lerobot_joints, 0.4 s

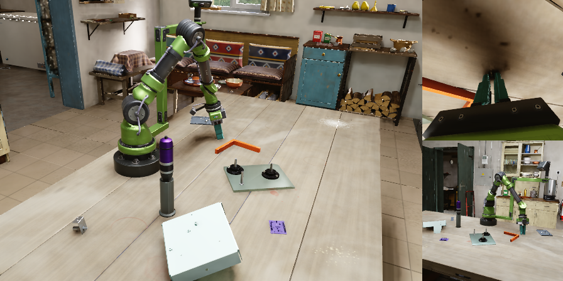R joints -41 34 35 119 -68 40 79, 163 371 775, 22 13 -97, -51 86 0, 13. Camera 668 -895 1361, -36 84 -41, 91 41 4
{"j1.pos": -41.5, "j2.pos": 34.0, "j3.pos": 35.1, "j4.pos": 119.0, "j5.pos": -67.9, "j6.pos": 39.6, "j7.pos": 79.4, "grip.pos": 13}

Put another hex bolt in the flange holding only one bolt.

{"j1.pos": -31.6, "j2.pos": 40.5, "j3.pos": 44.2, "j4.pos": 108.8, "j5.pos": -52.6, "j6.pos": 54.5, "j7.pos": 52.2, "grip.pos": 21}
